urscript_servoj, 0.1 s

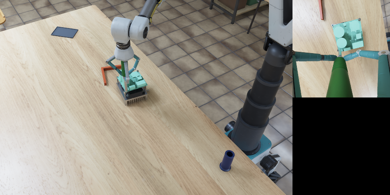R joints 67 50 -80 90 76 -85 -90, 594 -345 164, -5 -2 -100, -62 78 1, 21, tips 0 -19 165, 13 6 165, -17 7 166. Torso joints 487. Base. Camera 1096 591 1141, -38 -58 -72, -84 54 1
servoj([1.1660, 0.8809, -1.3905, 1.5672, 1.3214, -1.4829, -1.5635])
rq_move(224)
set_thumb([0.000, -0.019, 0.165])
set_index([0.013, 0.006, 0.165])
set_middle([-0.017, 0.007, 0.166])
set_torso([0.487])
set_base([0.000, 0.000, 0.0000])

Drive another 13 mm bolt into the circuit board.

servoj([1.1673, 0.8813, -1.3910, 1.5689, 1.3203, -1.4865, -1.5618])
rq_move(246)
set_thumb([0.000, -0.002, 0.156])
set_index([-0.002, -0.004, 0.152])
set_middle([0.005, -0.008, 0.150])
set_base([0.000, 0.000, 0.0002])
